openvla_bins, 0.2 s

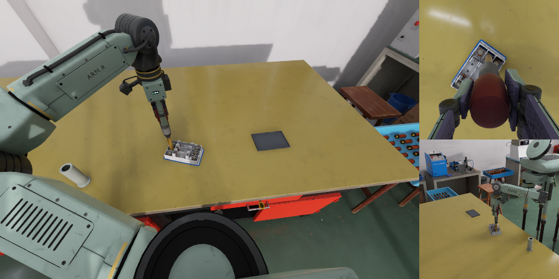R -159 -78 556, 0 64 77, -37 -72 59, 36. Base. Camera 585, 0 -63 -77

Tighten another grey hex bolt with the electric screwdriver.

128 128 128 128 128 128 0 128 128 128
